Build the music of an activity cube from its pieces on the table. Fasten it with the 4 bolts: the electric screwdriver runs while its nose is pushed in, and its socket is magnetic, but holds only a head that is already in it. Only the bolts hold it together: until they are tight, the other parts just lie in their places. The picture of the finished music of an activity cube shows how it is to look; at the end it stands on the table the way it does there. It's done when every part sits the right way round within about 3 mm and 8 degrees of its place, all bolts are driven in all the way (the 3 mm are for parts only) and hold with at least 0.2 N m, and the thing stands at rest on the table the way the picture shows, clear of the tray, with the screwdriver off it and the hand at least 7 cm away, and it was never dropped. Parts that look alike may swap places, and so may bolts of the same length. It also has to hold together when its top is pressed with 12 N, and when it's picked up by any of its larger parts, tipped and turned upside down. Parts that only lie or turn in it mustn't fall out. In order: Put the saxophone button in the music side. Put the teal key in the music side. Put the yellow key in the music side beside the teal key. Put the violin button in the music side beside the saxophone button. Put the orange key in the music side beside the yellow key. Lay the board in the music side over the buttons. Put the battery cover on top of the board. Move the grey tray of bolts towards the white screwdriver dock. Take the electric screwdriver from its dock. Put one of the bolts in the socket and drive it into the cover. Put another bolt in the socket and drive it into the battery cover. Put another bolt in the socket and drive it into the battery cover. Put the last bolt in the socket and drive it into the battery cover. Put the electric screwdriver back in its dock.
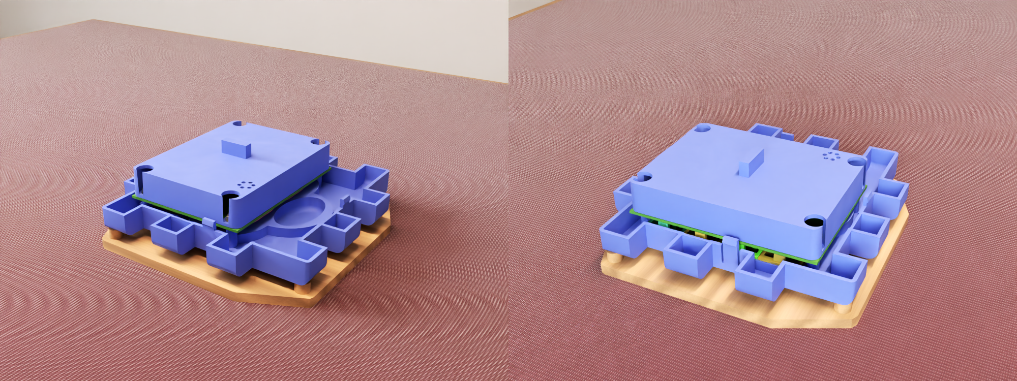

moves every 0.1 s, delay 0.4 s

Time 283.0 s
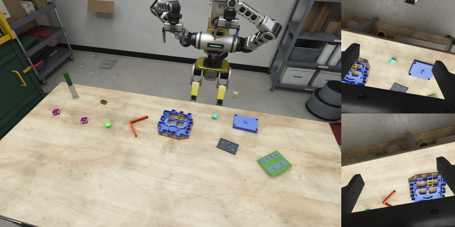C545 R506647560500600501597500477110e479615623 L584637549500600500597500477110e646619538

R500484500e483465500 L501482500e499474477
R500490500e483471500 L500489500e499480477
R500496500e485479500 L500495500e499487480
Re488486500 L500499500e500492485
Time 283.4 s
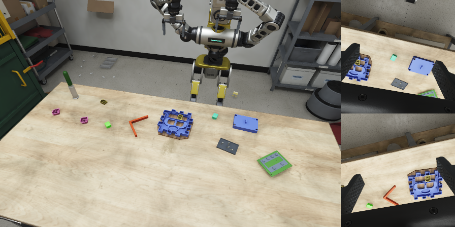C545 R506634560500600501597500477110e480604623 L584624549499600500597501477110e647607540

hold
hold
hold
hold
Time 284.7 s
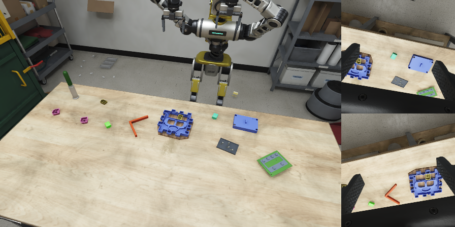C545 R505630562500600500597500476110e476595624 L583620549500600500597500475110e646599535

R495500511500503500500 L492499502500503500500 B500500449
R496500510500503500500 L492499502500503500500 B500500444
R497500509500503500500 L494500502500503500500 B500500438
R498500509500503500500 L495500503500503500500 B500500433
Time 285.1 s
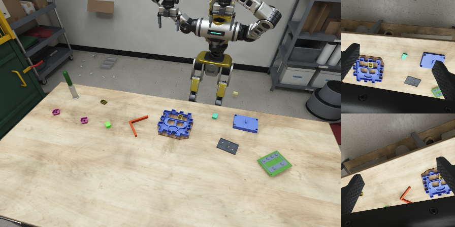C545 R497631575500600500592500462110e476597637 L573621550500600500592500461110e635599530

R498499508500503500500 L495500503500503500500 B500500429
R498499508 L495500503 B500500425
R499500507501502500500 L496500502500502500500 B500500422
R500500506 L497500502e499497503 B500500420
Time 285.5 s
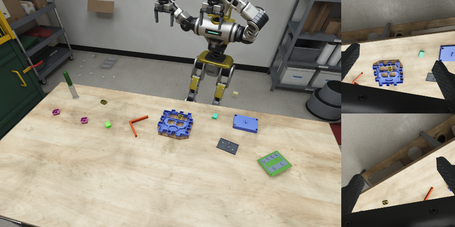C545 R490631596500600500581500442110e479600660 L558620555500600500581500442110e616599524

R501500504500501500500 L498500502 B500500418
R501500503 L499500502500501501500 B500500417
R500500502 L499500501 B500500418
B500500419
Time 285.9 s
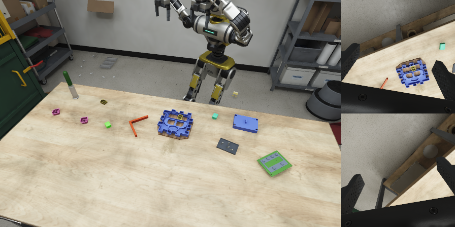C545 R487631623500600501563500422110e492603686 L543620566501600500563500422110e592599522

B500500420
R500499499 B500500422
R499499498 L501500499500499500500 B500500425
R499500496 L502500497 B500500428
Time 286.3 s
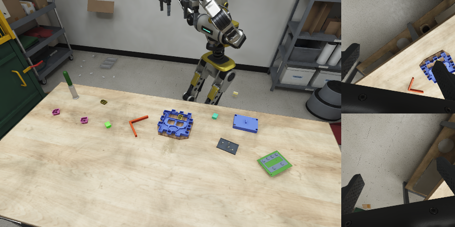C545 R493631652500600500538500408110e517604714 L529620581500600500538500407110e562599526

R498500495500499500500 L502500496500499500500 B500500432
R497500495500498500500 L501500496500498500500 B500500437
R496500494500497500500 L501500496500497500500 B500500443
R495500493 L501500494 B500500449
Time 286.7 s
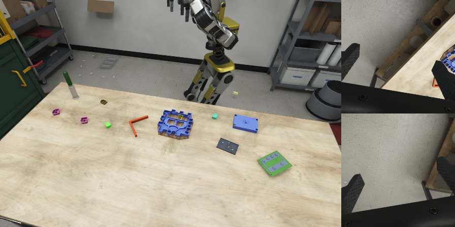C545 R501631670500600500519500402110e535603724 L523621594500600500519500402110e546599532

R494500492500498500500 L502500493500498500500 B500500456
R494500492500497500500 L502500493500497500500 B500500462
R493500492500497500500 L501500493500497500500 B500500469
R493500492500497500500 L501499493500497500500 B500500477
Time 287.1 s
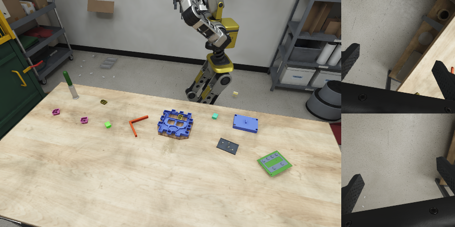C545 R511631683500600500503500400110e555602731 L520621604500600500503500400110e530599540

R492500491500497500500 L501500492500497500500 B500500485
R492500491500496500500 L501500491500496500500 B500500492
R492499492500496500500 L501500491500496500500 B502500498
R493500493500497500500 L501500493500497500500 B508500500
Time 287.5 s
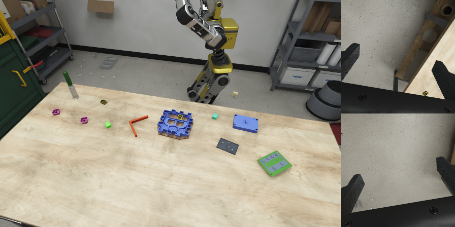C545 R515631688500600500496500400110e567599732 L519620609500600500496500400110e522599545

R494500494 L500500495 B517500500
R495501497500499500500 B526500500
B534500501
R499500500 L499501500 B541500501
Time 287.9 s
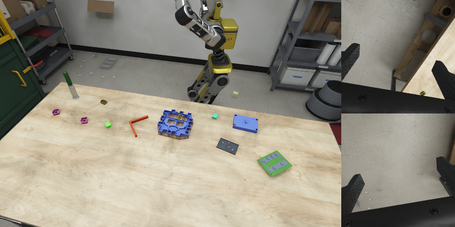C545 R513630686500600500500500400110e567596730 L519620606499600500500500400110e520599543

B547500501
B553500501
L499500500 B558500501
B563500501
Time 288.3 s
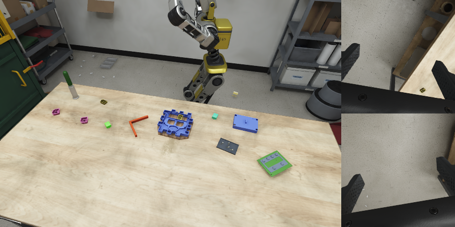C545 R499631684500600500501500400110e555595728 L507620605499600500500500400110e510600542

B566500501
L500500500500499500500 B568500501
L500500500 B569500501
B570500501
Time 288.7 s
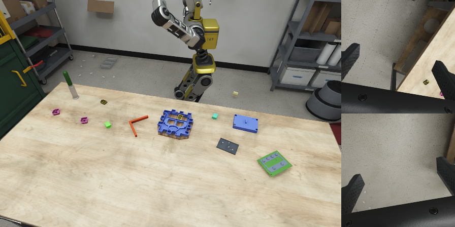C545 R471630684500600500502500400110e525595728 L479620605499600500501500400110e481600541

B570500501
B568500501
B565500501
B561500501
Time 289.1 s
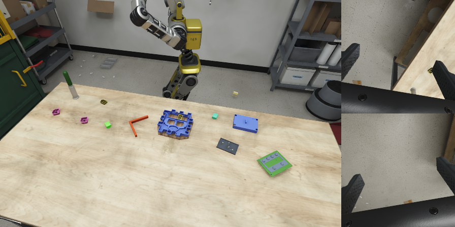C545 R444630683500600500502500400110e502595727 L453620604499600500502500400110e458599541

B556500501
B551500501
B545500501
B538500501
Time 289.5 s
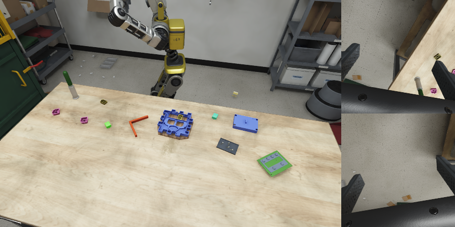C545 R414631682500600500502500400110e471595727 L423620603500600500502500400110e429599540

B530500500
B522500500
B514500500
B506500501
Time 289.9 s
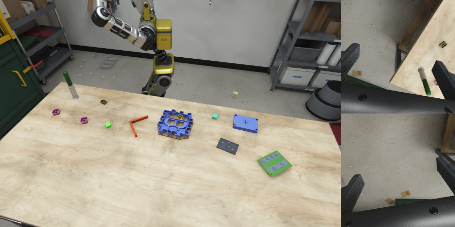C545 R391631682501600500503500400110e444595726 L399621603500600500502500400110e402600539

R500500498 L501500498 B501500510
R496500493500498500500 L502500494500498500500 B500500525
R491500487500495500500 L503500489500496500500e506498490 B500500537
R490500486500495500500 L502500488500495500500 B500500537
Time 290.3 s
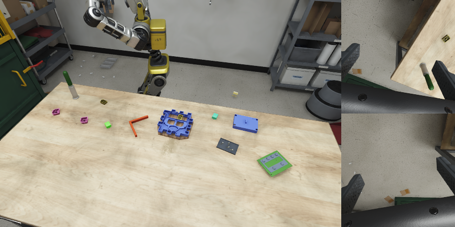C545 R384631681501600500503500400110e438595726 L393621603500600500502500400110e396600539

R496500494 L502500495500498500500 B500500524
R504500506500502500500 L499499505500502500500
R508500515500505500500 L496499512500504500500
R508500514500504500500 L496500511500504500500
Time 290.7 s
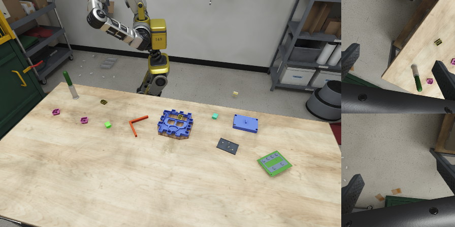C545 R377631671501600500515500401110e428593722 L395621594500600500514500401110e402599532

R505500507500502500500 L499500506500503500500
R502500502 L500500502
hold
hold
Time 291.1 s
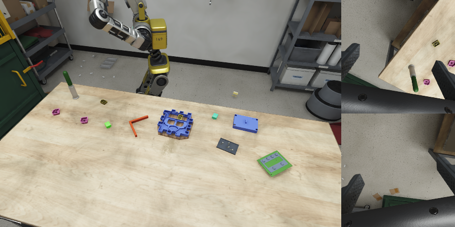C545 R377631672501600500514500401110e426594722 L395620595500600500514500401110e405599532

hold
hold
hold
hold
hold
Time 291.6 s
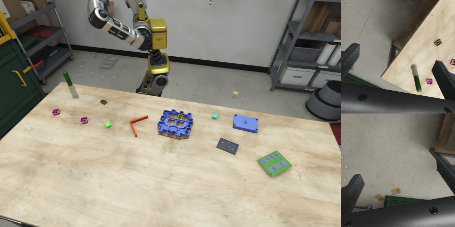C545 R378631673501600500514500401110e426595723 L395620595500600500513500401110e404599532

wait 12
L500502498500499500460
L499505495500497500460e504499493
L496509489500493500460e511498486
L494515482500486500460e516498478
L492520475500479500460
L490524471500474500475
L490527469500471500500e514513471
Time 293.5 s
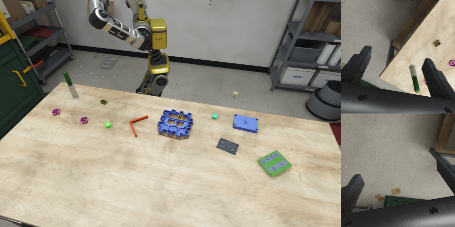C545 R378631673501600500514500401110e426595723 L395622594500600500516500401068e405599531

L491528466500471500500
L490528464500472500500
L488529464500474500500
L488529464500475500500
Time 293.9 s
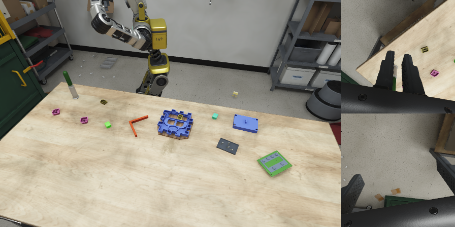C545 R378631673501600500514500401110e426595723 L390633581500600500553500415013e413603517

L490527465500476500500
L491527466500477500500e518517480
L491528467500478500500
L490527466500479500500
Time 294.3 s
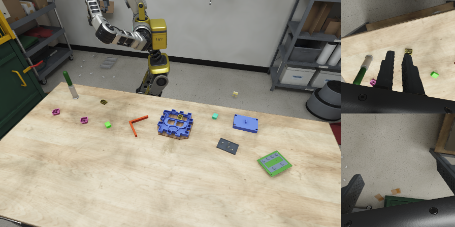C545 R378631673501600500514500401110e426595723 L386644567500600500579500439013e418609507

L490526464500479500500
L489526462499479500500
L489527462499479500500
L489528462500479500500
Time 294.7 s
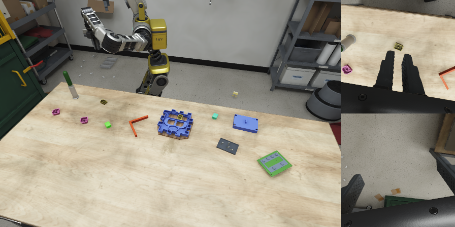C545 R378631673501600500514500401110e426595723 L382656552500600500595500470013e425617498

L489530463500479500500
L489530464500480500500e512512494
L489529464499480500500
L490528464499479501500
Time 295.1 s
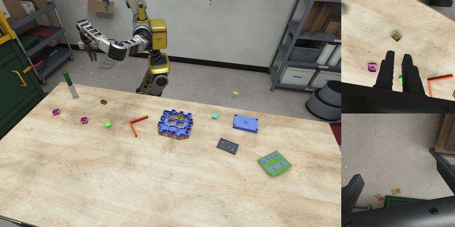C545 R378631673501600500514500401110e426595723 L377670534500600500600500506013e433628491

L491528465500479501500
L491528465500479500500
L490530466500478500500
L490530466499478500500
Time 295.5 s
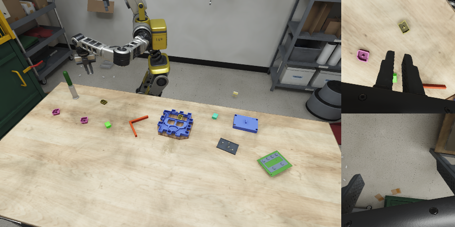C545 R378631673501600500514500401110e426595723 L372683518500600500593500537013e438634489

L491529466499477500500
L491528467500476501500e494503501
L491528468500475501500
L490528468499474500500
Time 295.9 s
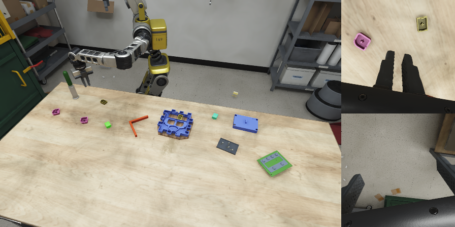C545 R378631673501600500514500401110e426595723 L368696502501600500576499565013e439638488

L490530469499473500500
L490529471500471500500
L492527474500470500500
L493524478499471501500
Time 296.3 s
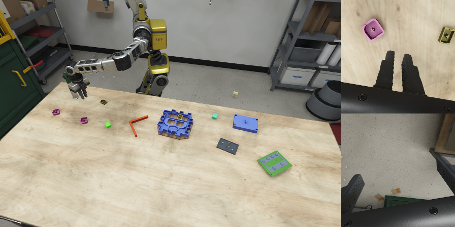C545 R378631673501600500514500401110e426595723 L365707490500600500551499586013e436639488

L495522482499472501500
L497518487500477500500
L497512492500485500500
L498507496500492501500
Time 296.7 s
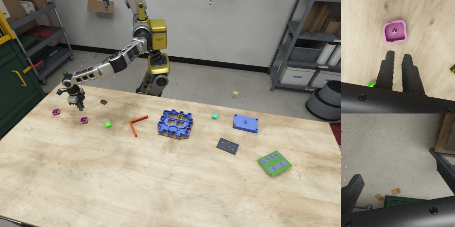C545 R378631673501600500514500401110e426595723 L361719477501600500509500600013e429643490

hold
L500500499499499500500
L500500500
hold
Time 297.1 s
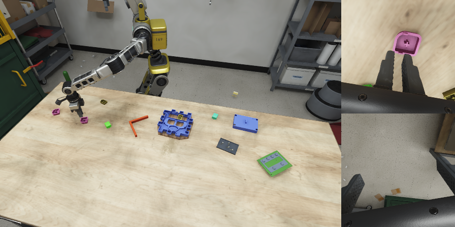C545 R378631673501600500514500401110e426595723 L359726472500600501478499598013e424647492

hold
hold
hold
hold
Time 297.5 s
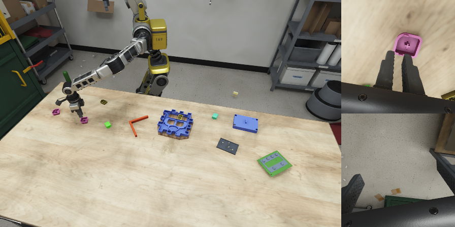C545 R378631673501600500514500401110e426595723 L359726472500600500477500597013e424647492

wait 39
L500502501
L499506503
L498513507
L498518510500501500500
L498518509
L498517506
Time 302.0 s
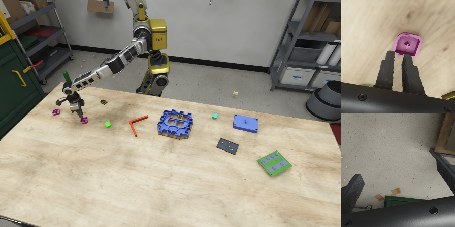C545 R378631673501600500514500401110e426595723 L359728473500600500477500597013e424648493

L498513503
L499508501
L500504500
L500501500
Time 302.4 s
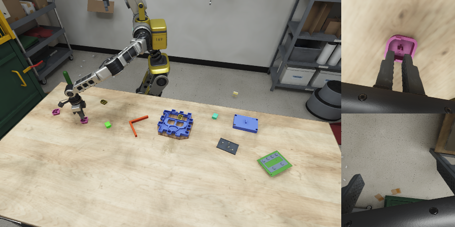C545 R378631673501600500514500401110e426595723 L358734476500600500478500598013e423650493

hold
hold
hold
hold
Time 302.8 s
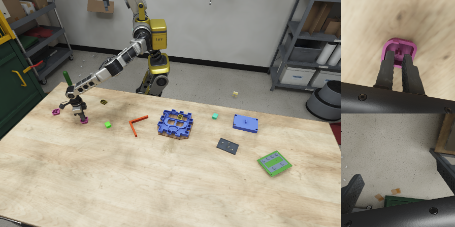C545 R378631673501600500514500401110e426595723 L358738476500600500478500598013e421652494

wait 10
L500501500
L500502500
L500503500
L500503500
L500504500
L500505500
L500505500
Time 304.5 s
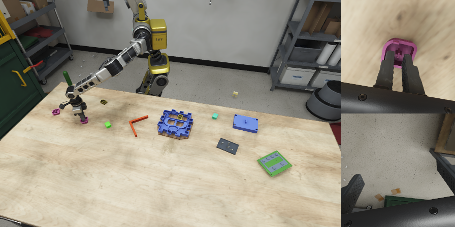C545 R378631673501600500514500401110e426595723 L358738476500600500478500598013e421652494

L500505500
L500504500
L500503499
hold
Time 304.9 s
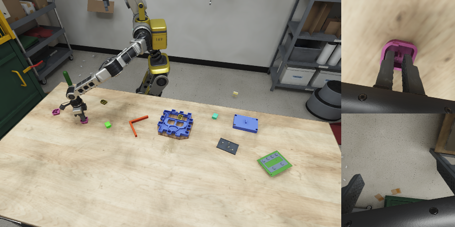C545 R378631673501600500514500401110e426595723 L358740476500600500478500598013e420653495

hold
L499500500500500500487
hold
hold
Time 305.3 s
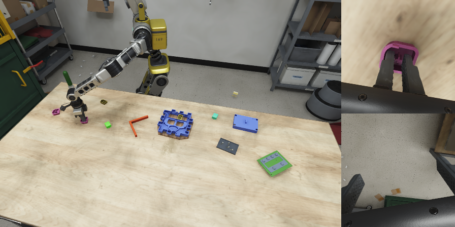C545 R378631673501600500514500401110e426595723 L358742476500600500478500598013e420654495

hold
hold
hold
hold
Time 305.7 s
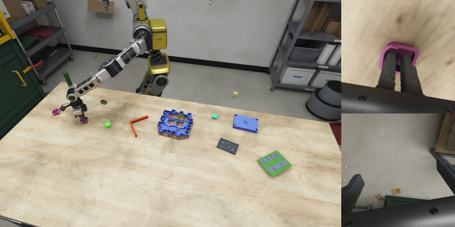C545 R378631673501600500514500401110e426595723 L358742476500600500478500598009e420654496

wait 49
L500499500
L500497500
L500492500
L499486500
L500480500e504487497
L501477500
L501477501
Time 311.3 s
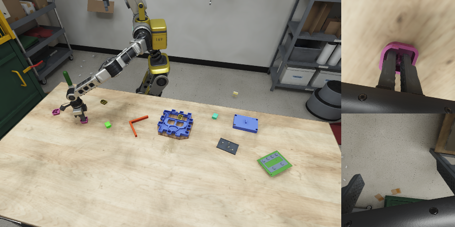C545 R378631673501600500514500401110e426595723 L358740476500600500478500598009e420653495

L501479501
L501482501
L501489500
L500495499
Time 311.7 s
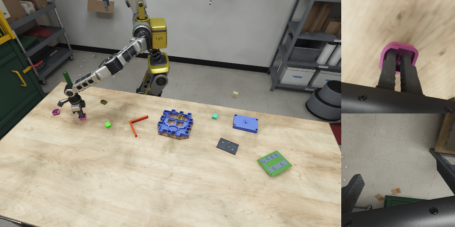C545 R378631673501600500513500401110e426594723 L358732476500600500478500598009e422649494

hold
hold
L500500500
hold
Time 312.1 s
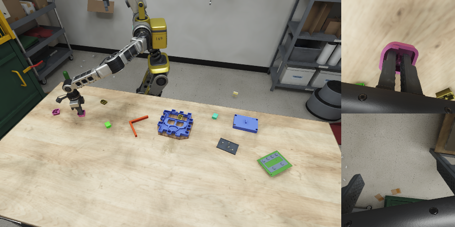C545 R378631673501600500514500401110e426594723 L358725476500600500478500598009e425646492

hold
R500500499 L502500499 B500500505
R497500496500499500500 L507500495500499500500 B500500516
R494500490500497500500 L517500488500497500500 B500500531
R491500484500495500500 L525500483500495500500 B500500545
R491500482500494500500 L530500482501494500500 B500500556
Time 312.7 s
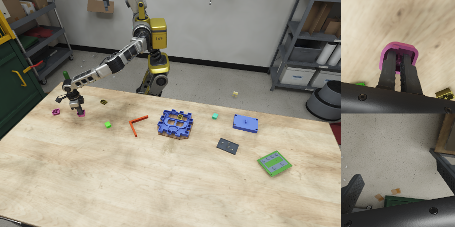C545 R378631673501600500514500401110e426594723 L358725476500600500478500598009e424646492

R492500483500494500500 L529500485501494500500 B500500564
R494500485500495500500 L524500489500495500500 B500500569
R497500489500497500500 L519500493500497500500 B500500572
R498500493 L513500496500498500500 B500500572
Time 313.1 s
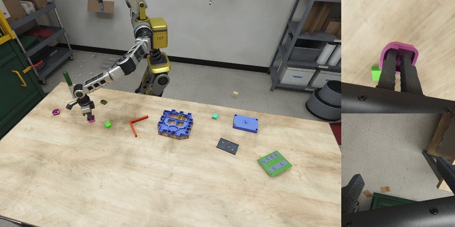C545 R370631658501600501529500404110e415592716 L383725461500600499463501593009e441645488

L505500499 B500500568
R500500502 L496500501500501500500 B500500561
R501500508499501500500 L487500502500502499500 B500500551
R500500513500503500500 L479499502500503499500 B500500539
